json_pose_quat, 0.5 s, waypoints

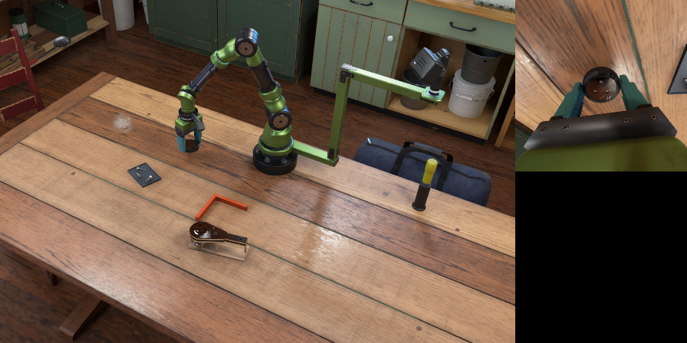R 138 -293 57, 0 0 -100, 96 -26 0, 66. Camera 1486 705 1348, -67 -35 -65, -49 87 3
{"arm": {"position": [0.138, -0.293, 0.057], "rotation": [0.001, 0.795, 0.607, 0.001], "gripper": 0.066}}

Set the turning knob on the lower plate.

{"arm": {"position": [0.283, -0.180, 0.084], "rotation": [0.002, 0.702, 0.712, -0.001], "gripper": 0.056}}
